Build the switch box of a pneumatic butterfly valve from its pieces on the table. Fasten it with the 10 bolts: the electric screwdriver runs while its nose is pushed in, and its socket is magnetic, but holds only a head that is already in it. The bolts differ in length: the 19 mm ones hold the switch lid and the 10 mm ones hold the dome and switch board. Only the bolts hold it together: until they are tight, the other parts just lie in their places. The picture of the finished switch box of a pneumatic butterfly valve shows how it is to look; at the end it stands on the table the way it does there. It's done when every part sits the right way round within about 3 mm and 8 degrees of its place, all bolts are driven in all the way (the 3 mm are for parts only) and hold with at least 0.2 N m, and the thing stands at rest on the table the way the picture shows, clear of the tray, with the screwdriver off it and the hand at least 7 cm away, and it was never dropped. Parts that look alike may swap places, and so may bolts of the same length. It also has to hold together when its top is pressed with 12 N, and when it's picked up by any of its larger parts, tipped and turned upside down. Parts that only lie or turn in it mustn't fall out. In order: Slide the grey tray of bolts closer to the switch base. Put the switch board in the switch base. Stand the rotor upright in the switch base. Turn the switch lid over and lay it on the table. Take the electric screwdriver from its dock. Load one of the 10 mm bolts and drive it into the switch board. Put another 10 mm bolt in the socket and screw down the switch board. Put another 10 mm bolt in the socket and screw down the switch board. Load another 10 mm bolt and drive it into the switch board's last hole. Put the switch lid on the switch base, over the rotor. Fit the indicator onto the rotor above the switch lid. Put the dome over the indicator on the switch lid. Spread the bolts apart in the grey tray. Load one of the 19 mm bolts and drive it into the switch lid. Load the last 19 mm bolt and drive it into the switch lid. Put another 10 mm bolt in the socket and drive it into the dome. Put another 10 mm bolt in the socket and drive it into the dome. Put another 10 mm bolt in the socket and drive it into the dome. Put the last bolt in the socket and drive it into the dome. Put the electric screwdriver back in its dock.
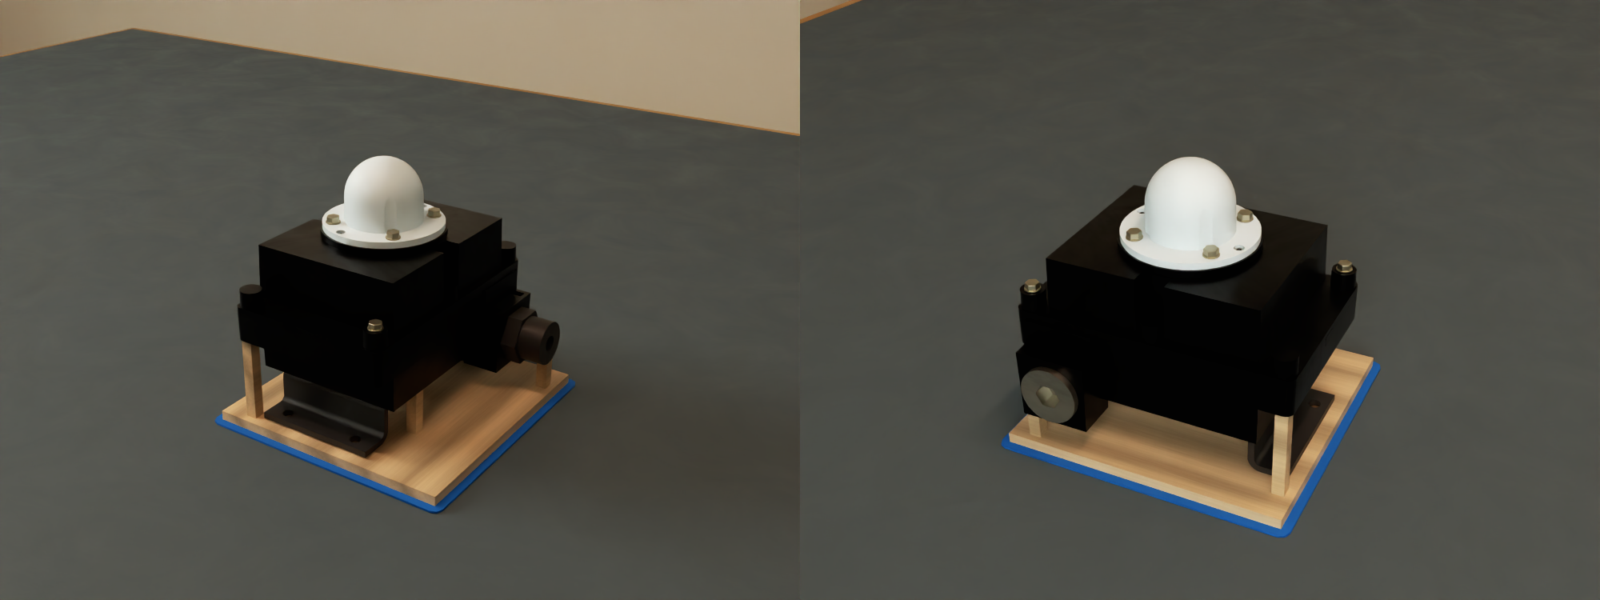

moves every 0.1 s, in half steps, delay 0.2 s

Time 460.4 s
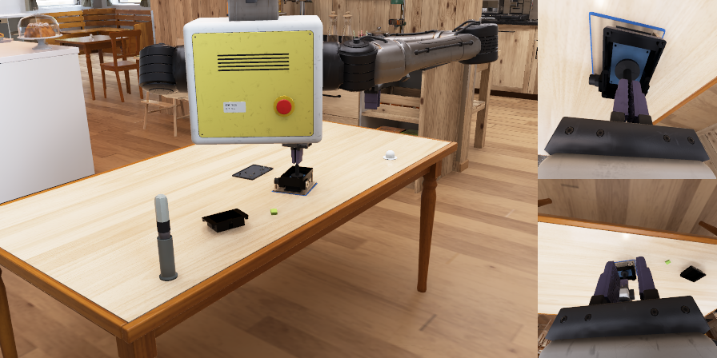C521 R576605686499600500465499406027e633550627 L520663726501600502594500465004e460594674

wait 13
L498500498500500500514
L498500498500500500512
hold
hold
hold
hold
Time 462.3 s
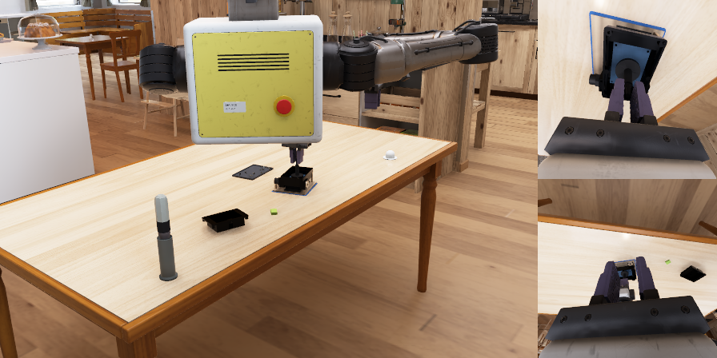C521 R576605686498600500465499406027e633550627 L519663726501600502594500465017e459594674

L502498500
L500492500
L500484500
L498470502
L500460500
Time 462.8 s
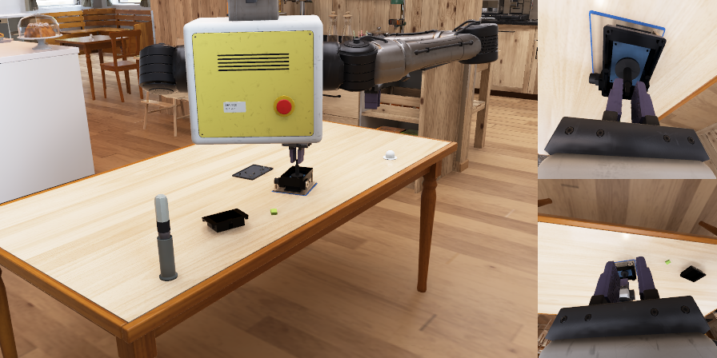C521 R576605686499600500465499406027e633550627 L520662726501600502594500465016e459594675

L498464500
L500474500
hold
hold
hold
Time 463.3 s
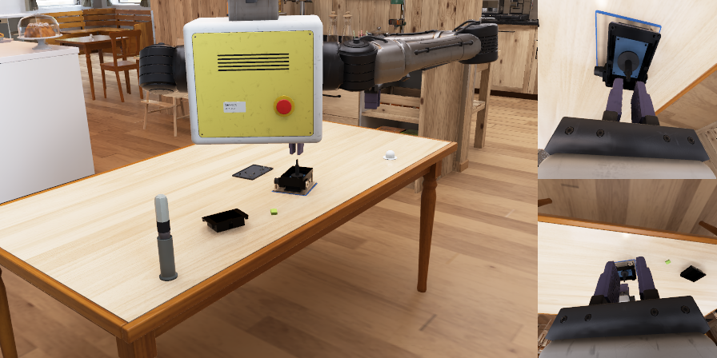C521 R576605686498600500465499406027e633550627 L519654726501600502594500465016e455591677

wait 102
L494498494498502500540
L487496484498504500540
L473494467500508500540
L460494447500514500540
L446500430498518498540
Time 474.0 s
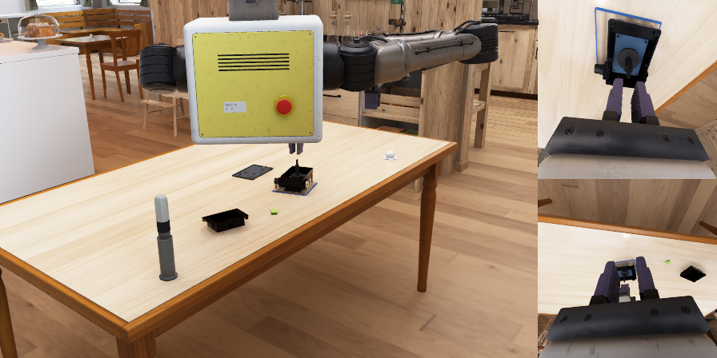C521 R576604686499600500465499406027e633550627 L518653723501600501593500463017e449592678

L440506420498520498540
L437512414498520498540
L437514412498522498540e404514489
L435512412498522498536
L433510412498522498500
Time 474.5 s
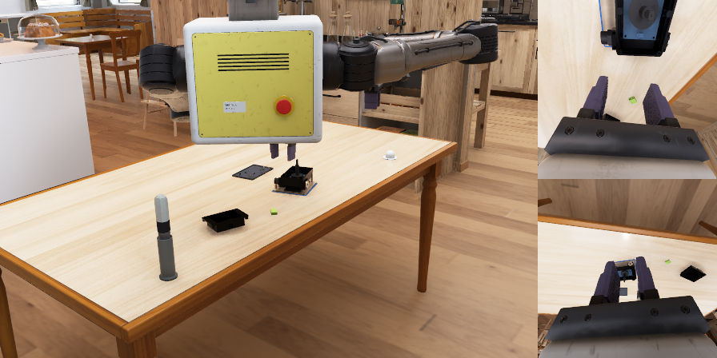C521 R576604686498600500465499406027e633550627 L505654707502600501586499450057e428597678

L433512412496522498500
L435514414496520500500
L435514414498520500500
L435512414498522498500
L435512414498522498500
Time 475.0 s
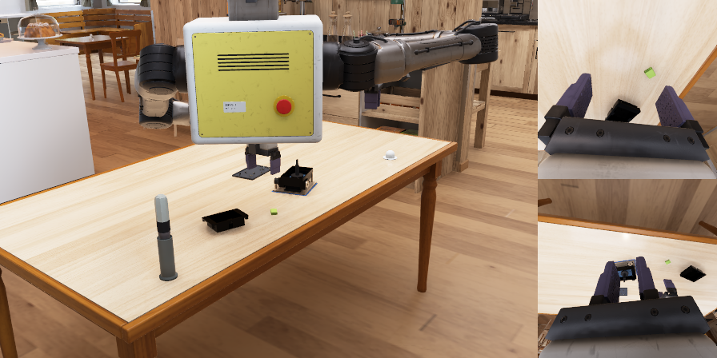C521 R576605686498600500465499406027e633550627 L488657684504600499576496435093e406600673

L435514416498522498500
L437512418498520498500
L437514418498520498500
L440516420498520500500
L446520426498518500500
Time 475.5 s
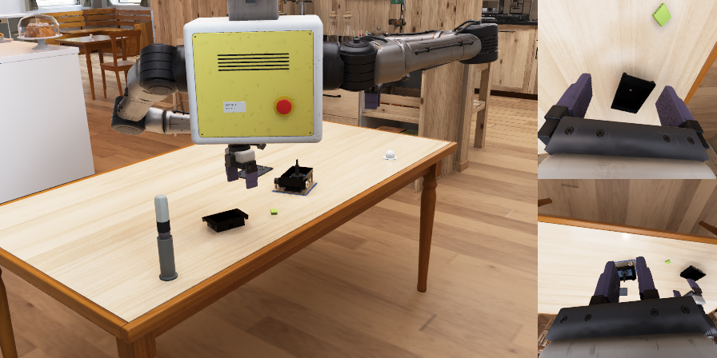C521 R576604686498600500465499406027e633550627 L469660660506600497560494420093e384601662

L460528441498514498500
L473538461500510498500
L487538480
L496530492
L500518498
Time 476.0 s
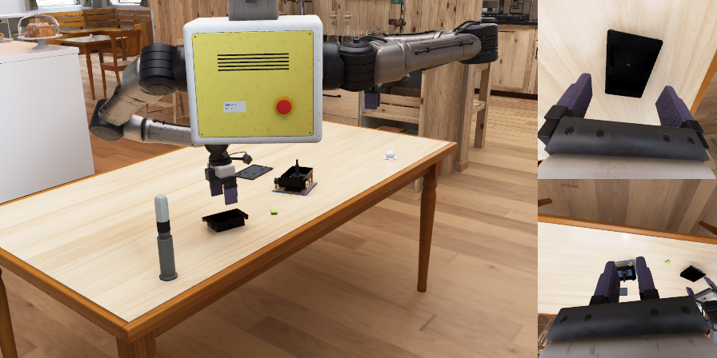C521 R576605686498600500465499406027e633550627 L459666646507600496550493414093e376602655

hold
L500502502
hold
hold
hold
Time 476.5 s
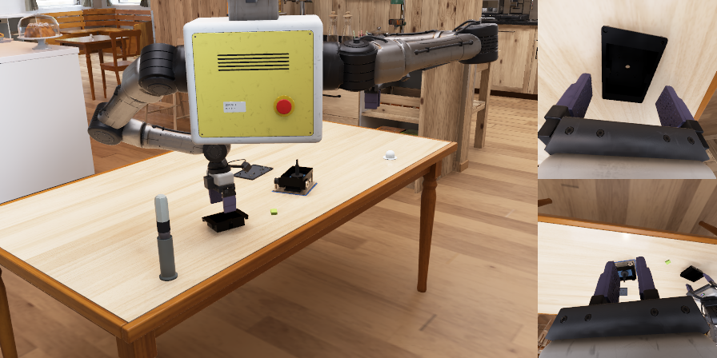C521 R576604686499600500465499406027e633550627 L458670645507600496550493413093e376604654

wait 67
L502506500
L504516500500498500500
L504528500500496500500
L504538500
L504538498500498498500
L502532498
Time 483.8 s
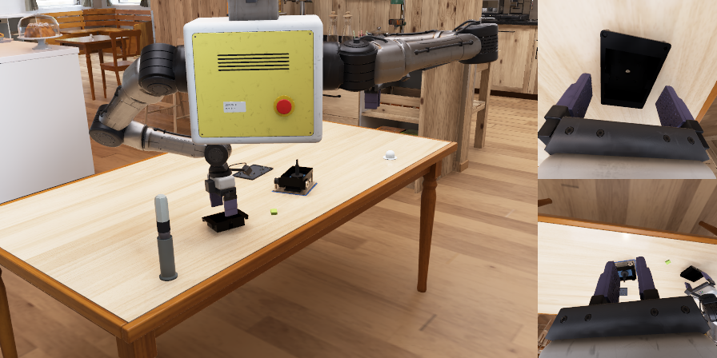C521 R576604686499600500465499406027e633550627 L459674645507600496551493414093e377605653

L500520500
L500512500
hold
hold
L500500500500500500460
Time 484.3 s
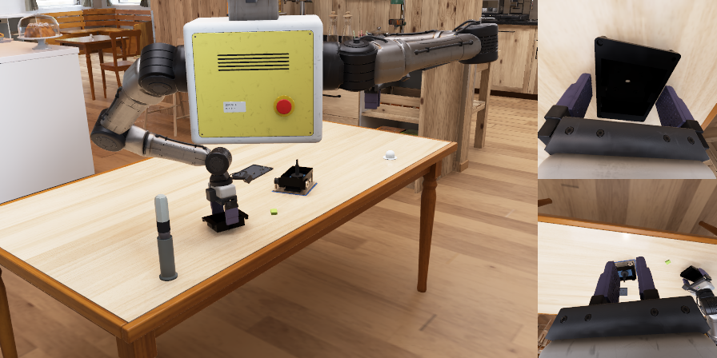C521 R576604686499600500465499406027e633550627 L459680645507600496551493414093e378608652

L500500500500500500460
L500500500500500500460
L500500500500500500460
L500500500500500500460
L500500500500500500490
L500500500500500500490
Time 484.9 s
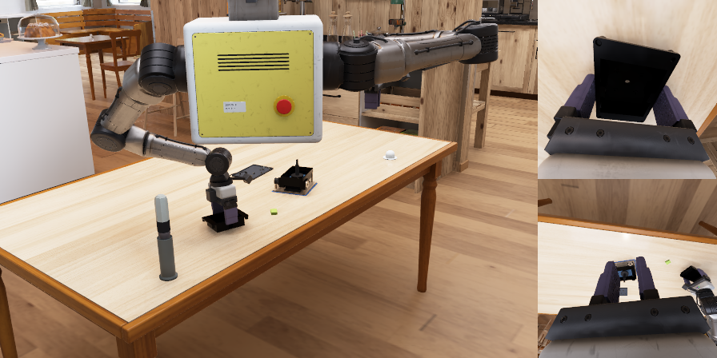C521 R576604686499600500465499406027e633550627 L459680645507600496551493414081e378608652

L500500500500500500490
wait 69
R498500500500500500540 L500496500
R490502502500498502540 L500490500
R480504503500494502540 L500480500
R474506505500492504540 L500466502498498500500
R468506507502490506540 L504456504498492498500
R458506509502488508540 L510452512494482492500
R450508510502486510540 L515450520492472486500
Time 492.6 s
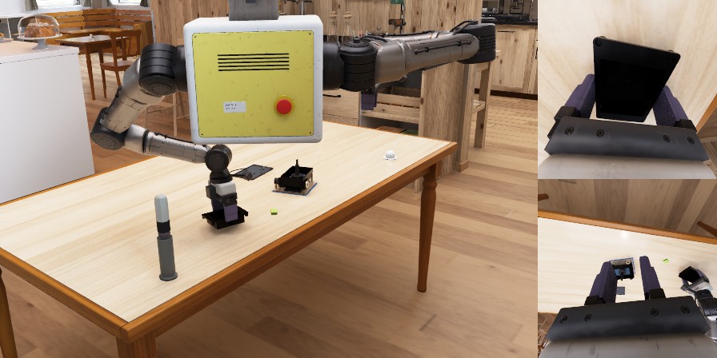C521 R572605687496600500469499405045e631550630 L459675645508600496552492415081e377606653

R444508512501486516536 L519450529489460478500
R442510512501486520500 L525452535487450474500
R438512512503486522500 L529454537485444472500
R438512512503488526500e487510522 L533452541481442469500
R438510512505488532500 L535450545477442467500
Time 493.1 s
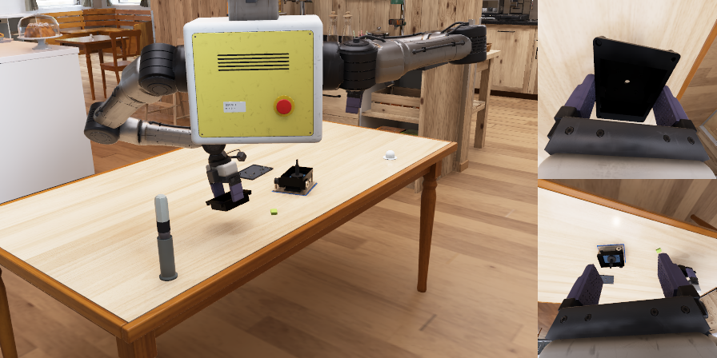C521 R560607690486599500480497402085e628552636 L464664651523597492571478433081e373603651

R440508514505490536500 L535450547475442469500
R440508512505492538500 L533450545471444469500
R440506510505492540500 L533448543465446469500
R442506510507492542500 L533448543463448467500
R446504510507494544500 L533450541461450469500
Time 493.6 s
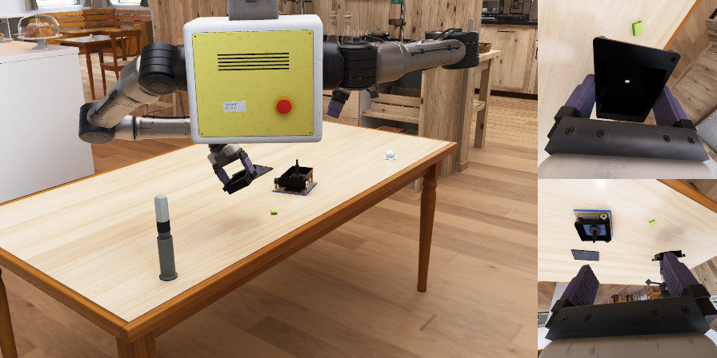C521 R544610693459591501490497401094e625556640 L474651662552585493583448483081e369602648

R448502508507496544500 L531450541457454469500
R450502508505498546500e496538498 L531446543453458469500
R452502508505498546500 L531446545451460468500e512518498
R456500509505498546500 L533446545449464468500
R458500507505498546500 L531450543447466468500
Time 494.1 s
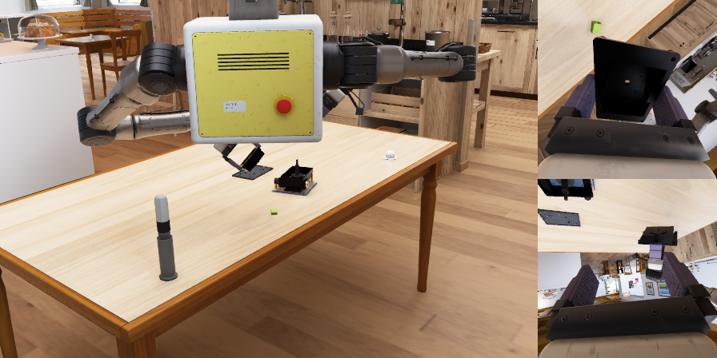C521 R529611695428569503496500400094e624566641 L481637675576564492562432539081e369604646

R460496507505500546500 L529446545445470468500
R462498509505500544500 L529448547443472468500
R464498509503500544500e478572493 L531446545443476468500
R466498507503500542500 L531448543441482468500
R470496505503500540500e468584485 L529450543441486468500
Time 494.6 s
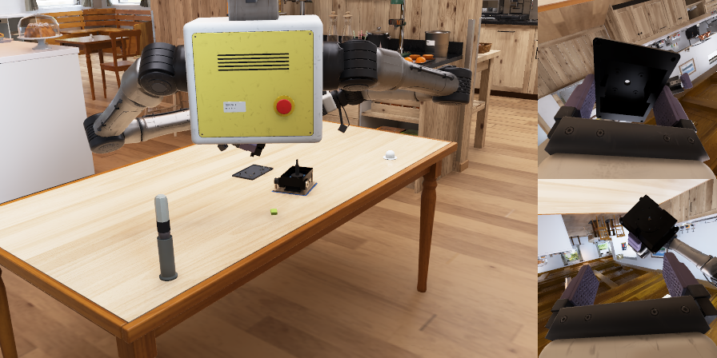C521 R518610698407536504497502400094e622582639 L489624687593537492527450582081e375610647

R476498503503500532500e467586479 L525454541445488470500
R482500501501500526500 L521458535453488474500
R486500502501500520500e472556485 L515470526465490481500
R492500504502500514500 L509480518478494487500
L504490508490498494500
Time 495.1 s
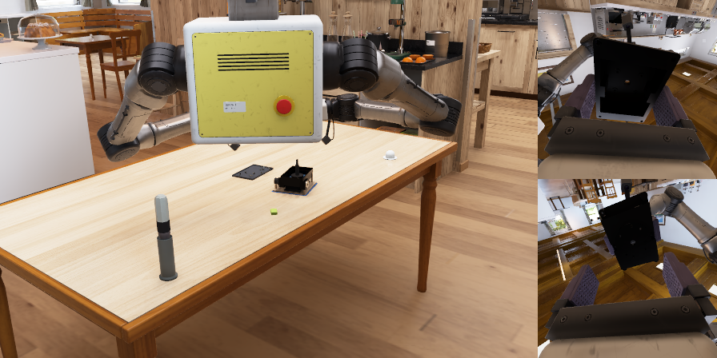C521 R511610699400505504496503400094e614602636 L495612698599508494507492599081e384616649

R498500502500500502500 L500496502
R500498500
hold
hold
hold
hold
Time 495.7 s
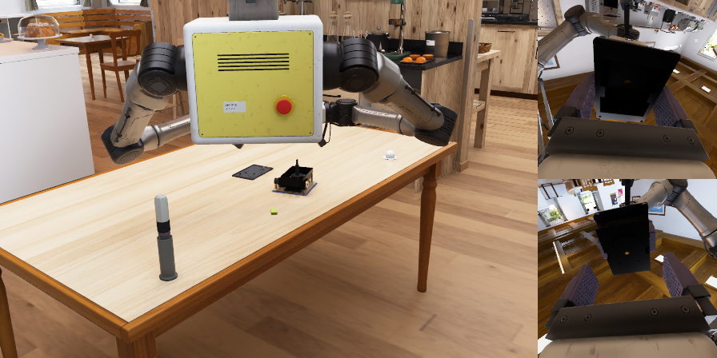C521 R510610699400499504496504400094e611607635 L496610701600502496504502600081e386618649

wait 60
R498500500
R488500502e488514502
R474500503e478522505
R460500503
R452500502500500498500
R456502503
R464502501
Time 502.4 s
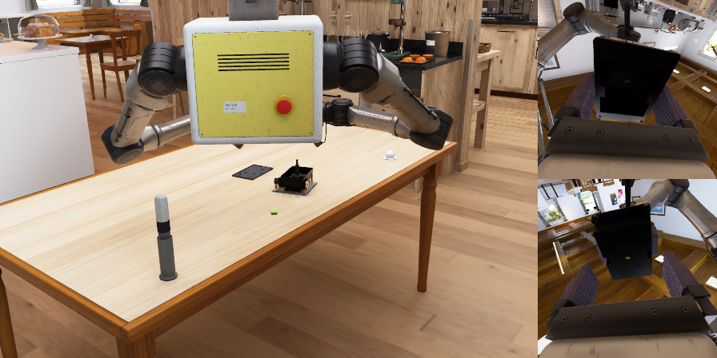C521 R506610700400499504496504400094e608610636 L496610700600502496504502600081e386618649

R476502501
R486500500
hold
hold
R500500500500500500460
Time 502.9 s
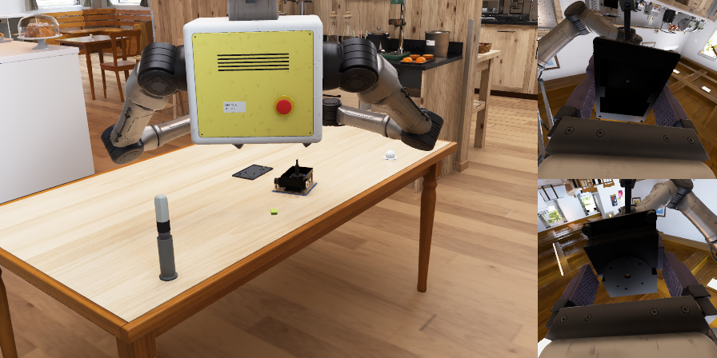C521 R497610700400500504496504400094e603611640 L496610701600502496504502600081e386618649

R500500500500500500460
R500500500500500500460
R500500500500500500460
R500500500500500500460
R500500500500500500460
R500500500500500500490
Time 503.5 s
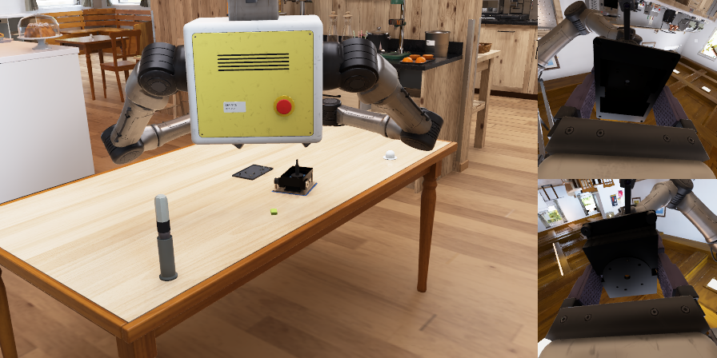C521 R497610700400500504496504400075e603611640 L496610701600502496504502600081e386618649

R500500500500500500490
R500500500500500500490
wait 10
L500500500500500500514
hold
hold
hold
hold
hold
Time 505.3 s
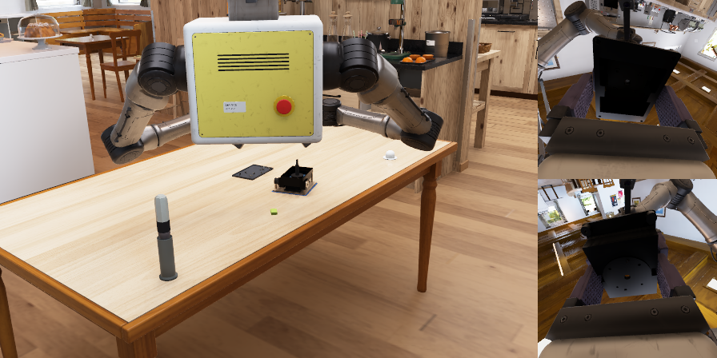C521 R497610700400500504496504400075e603611640 L496610700600502496504502600094e386618649

L498500502
L488500502
L474498501e480492491
L452500502
L438502504
L444502504
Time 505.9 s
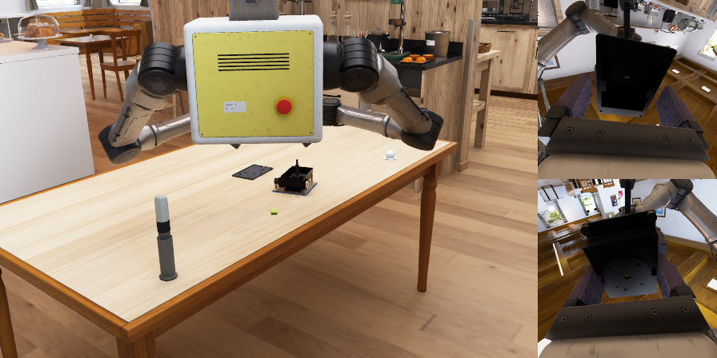C521 R497610700400500504496504400075e603611640 L493610701600502496504502600094e384617648

L464500501
L484500499
hold
hold
hold
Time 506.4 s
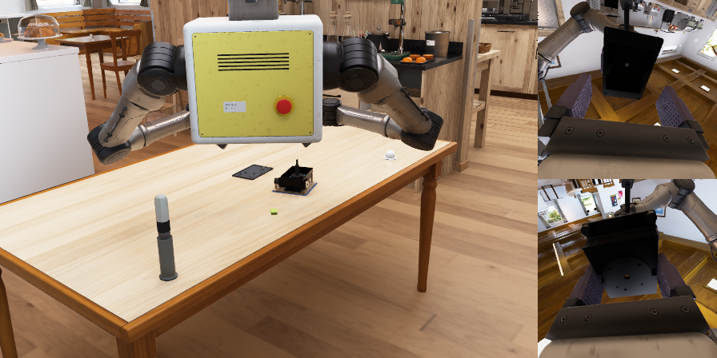C521 R497610700400500504496504400075e603611640 L482610701600502496504502600094e378616643

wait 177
L496498500500500502500
L484498499500500510500
L466496497501500522500e456450509
L440494494503500540500
R496502502500500498500 L416492491502500554500
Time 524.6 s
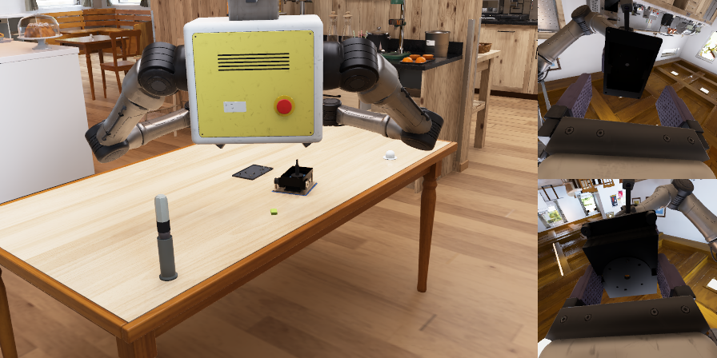C521 R497610700400500504496504400075e603611640 L479610701599510496504502600094e374611644

R492510500498500488500 L402492489502500564500
R484524497497500474500 L398494489502500568500
R478538497494502452500 L394496491502500570500e448396492
R470552497490502438500 L392496493502500570500
R472560499486504432500e483354600 L394494493502502566500
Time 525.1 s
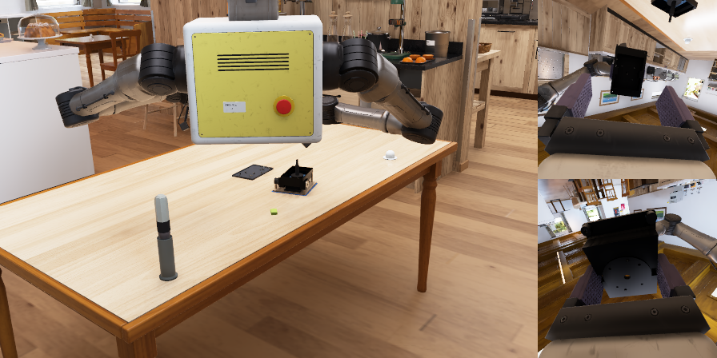C521 R495614700401512504497502400075e604607643 L458609699584555497502502600094e358589644

R474564495482508431500 L398492491502502564500
R474564495478514431500 L398492489502502564500
R472566497474520433500e407404579 L398490489502500564500
R470566499472528435500 L398488489502500564500
R468566497472538439500 L400486489502502562500
